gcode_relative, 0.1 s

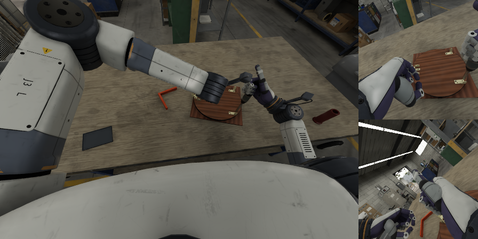R 456 -311 244, 21 97 10, 96 -23 17, 0, tips 67 94 80, 22 35 63, 5 32 58, -11 29 54, -27 35 66. L 447 -207 178, 0 -34 -94, -100 -1 0, 0, tips 18 -37 107, 19 -57 108, 6 -43 74, -10 -41 66, -21 -39 60. Base. Camera 116 -9 603, 49 -6 -87, -13 -99 0

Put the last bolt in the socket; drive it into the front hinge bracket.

T1 G91 G1 X-0.5 Y0.7 Z-2.1
